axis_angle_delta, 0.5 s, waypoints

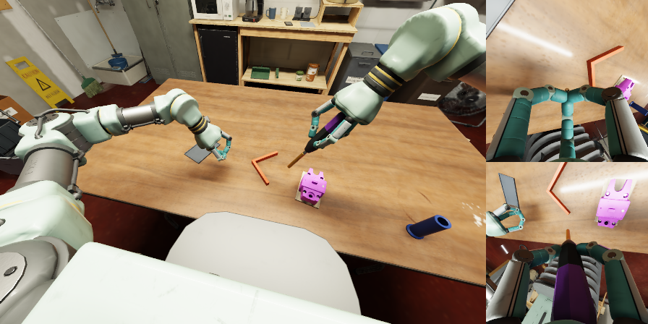R 453 -109 273, -9 41 -91, -64 -73 -26, 25, tips 0 -18 145, 20 12 146, -17 11 145. L 494 176 98, 13 -42 -90, 76 -53 36, 0, tips 0 9 131, 7 -4 131, -7 -3 131. Base. Camera 101 17 568, 61 14 -78, 22 -98 0

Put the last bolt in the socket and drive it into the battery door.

right position: -0.2 2.1 0.0; rotation: 0.96 0.13 0.24 4.3; gripper: 1.1; thumb: 0.2 2.1 -1.1; index: -3.5 -2.0 -2.7; middle: 3.1 -1.1 -2.0
left position: -3.0 -6.6 0.7; rotation: -0.08 -0.56 -0.83 40.3; gripper: 0.0; thumb: 0.0 -0.2 -0.1; index: -0.4 0.2 -0.3; middle: 0.3 0.1 -0.2
base: 0.0 0.0 0.0
